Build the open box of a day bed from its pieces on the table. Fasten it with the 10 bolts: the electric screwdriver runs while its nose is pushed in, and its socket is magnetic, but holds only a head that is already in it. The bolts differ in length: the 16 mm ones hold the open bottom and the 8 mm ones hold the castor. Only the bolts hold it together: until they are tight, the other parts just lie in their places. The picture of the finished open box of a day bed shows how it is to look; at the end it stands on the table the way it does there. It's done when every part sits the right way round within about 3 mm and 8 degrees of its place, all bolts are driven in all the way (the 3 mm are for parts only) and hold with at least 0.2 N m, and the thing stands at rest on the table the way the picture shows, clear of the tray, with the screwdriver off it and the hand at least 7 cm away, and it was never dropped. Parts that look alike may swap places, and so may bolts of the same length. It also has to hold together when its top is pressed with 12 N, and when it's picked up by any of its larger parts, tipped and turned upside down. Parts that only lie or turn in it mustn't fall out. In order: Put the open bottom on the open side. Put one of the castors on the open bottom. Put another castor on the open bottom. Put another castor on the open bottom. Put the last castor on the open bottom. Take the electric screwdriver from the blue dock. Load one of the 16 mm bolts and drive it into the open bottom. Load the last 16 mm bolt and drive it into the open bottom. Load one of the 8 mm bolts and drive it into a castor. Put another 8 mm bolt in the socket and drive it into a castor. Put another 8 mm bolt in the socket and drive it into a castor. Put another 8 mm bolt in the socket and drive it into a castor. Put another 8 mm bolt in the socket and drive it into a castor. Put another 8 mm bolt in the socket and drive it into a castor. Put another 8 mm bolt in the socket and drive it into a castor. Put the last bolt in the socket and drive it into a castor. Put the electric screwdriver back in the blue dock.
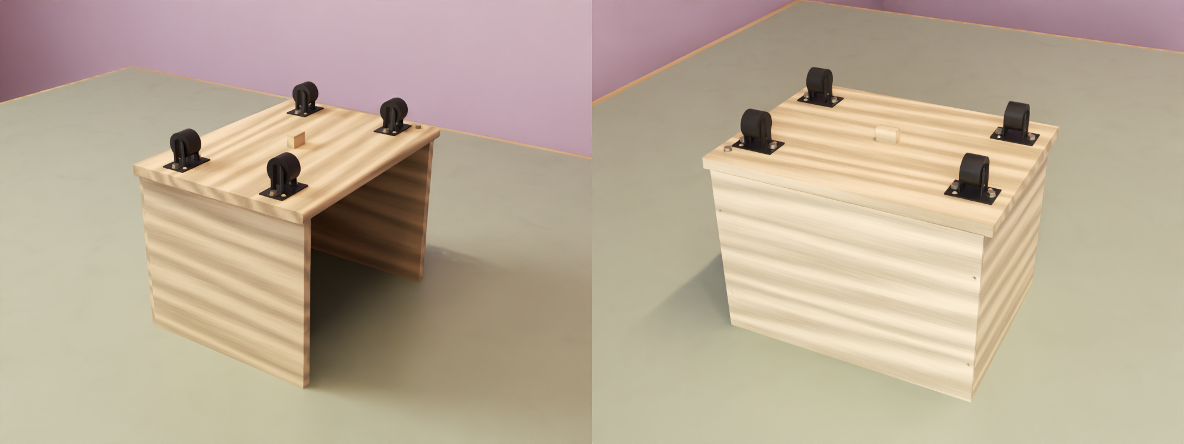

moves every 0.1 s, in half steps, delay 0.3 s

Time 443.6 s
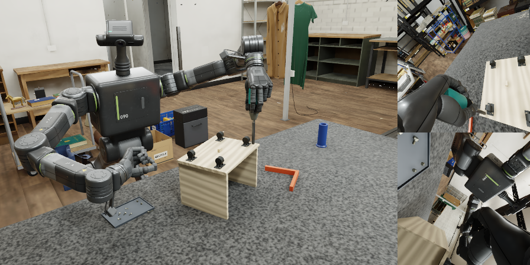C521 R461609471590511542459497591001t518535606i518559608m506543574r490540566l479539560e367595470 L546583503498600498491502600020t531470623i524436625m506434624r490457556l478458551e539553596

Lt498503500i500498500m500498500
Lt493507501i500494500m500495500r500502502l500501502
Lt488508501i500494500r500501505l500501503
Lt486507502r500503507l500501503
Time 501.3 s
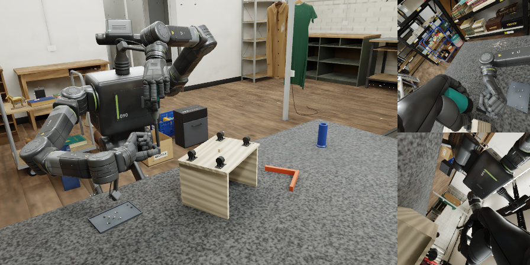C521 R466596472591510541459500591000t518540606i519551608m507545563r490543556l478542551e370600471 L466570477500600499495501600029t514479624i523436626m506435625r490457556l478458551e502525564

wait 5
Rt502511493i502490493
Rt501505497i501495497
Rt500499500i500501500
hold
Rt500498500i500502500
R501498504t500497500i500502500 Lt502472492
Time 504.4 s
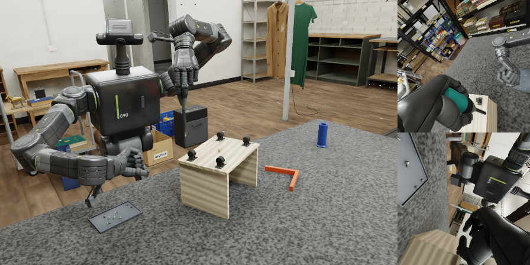C521 R455615467581549534461501592001t518535606i518559608m506543574r490540566l479539559e364596470 L489565498499600498494502600029t513479624i523436626m506435625r490457556l478458551e518525584

R462550476471506570500 L592504590
R460552476471506570500 L577512577e534540578
R458552479471504570500 L558522559500498500500
R463548482475504563500 L532530534
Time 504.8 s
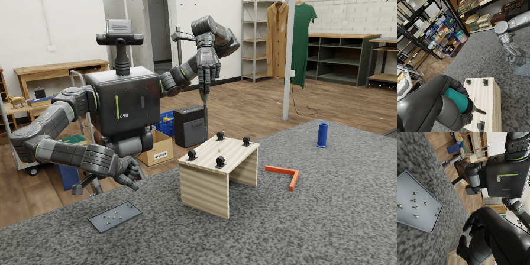C521 R446626461550585518463501593001t518535606i518559608m506543574r490540566l479539559e366588469 L507567514499600498492502600029t513479624i523436626m506435625r490457556l478458551e529531602

R468544485481504551500e545488500 L512534516
R477540489487504534500e533488501 L500530502
R485536495492502518500 L498524498
R494526499 L498510500t503472492
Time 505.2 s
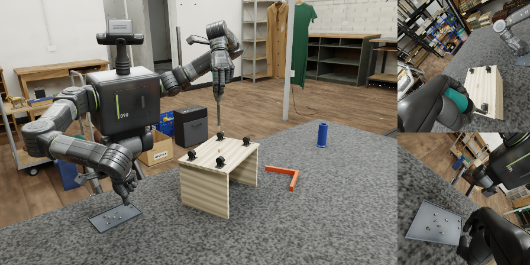C521 R438638457509600501465502594001t518535606i518559608m506543574r490540566l479539559e375584468 L517572524498600498491502600029t513479624i523436626m506435625r490457556l478458551e535538615

R497520503
R498510502500498500500 L497496503
hold
hold
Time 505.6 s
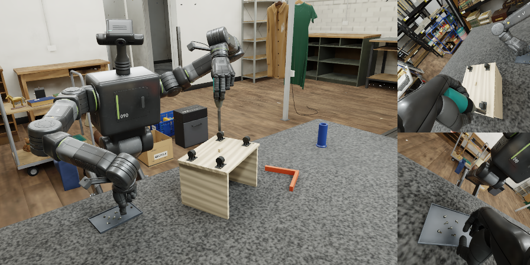C521 R435645455497600496466503594001t518535606i518559608m506543574r490540566l479539559e379583468 L517576524499600498491501600029t513479624i523436626m506435625r490457556l478458551e536541615

hold
hold
hold
hold
hold
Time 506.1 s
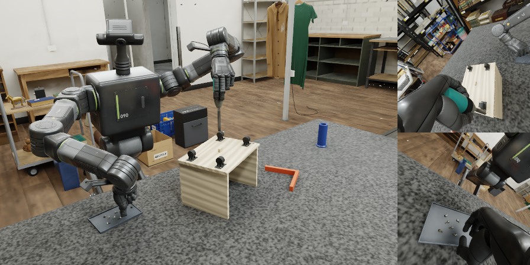C521 R435646455497600496466502594001t518535606i518559608m506543574r490540566l479539559e379584468 L517576524499600498491502600029t513479624i523436626m506435625r490457556l478458551e536541615

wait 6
L496496501
L492498502
L488500501
hold
hold
hold
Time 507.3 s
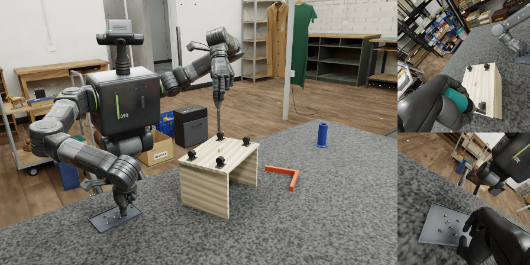C521 R435646455497600496466502594001t518535606i518559608m506543574r490540566l479539559e379584468 L517577524499600498491502600029t513479624i523436626m506435625r490457556l478458551e536541615

hold
hold
hold
hold
hold
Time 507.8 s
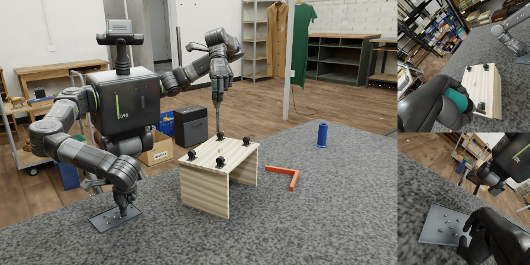C521 R435646455497600496466502594001t518535606i518559608m506543574r490540566l479539559e379584468 L516577524499600498491502600029t513479624i523436626m506435625r490457556l478458551e536540615

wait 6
L498496500
L498498500
L500500500
L500502500
L498504502
L497506503
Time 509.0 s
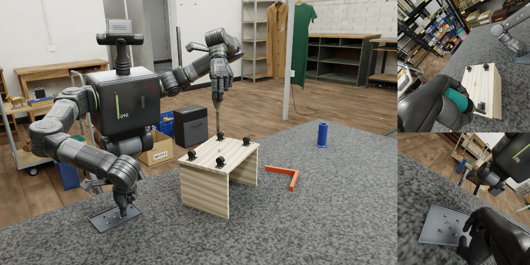C521 R435646455497600496466502594001t518535606i518559608m506543574r490540566l479539559e379584468 L516577524499600498491502600029t513479624i523436626m506435625r490457556l478458551e536541615

L499508504
L498508502
L498508502e500498500
L498508500i498514495
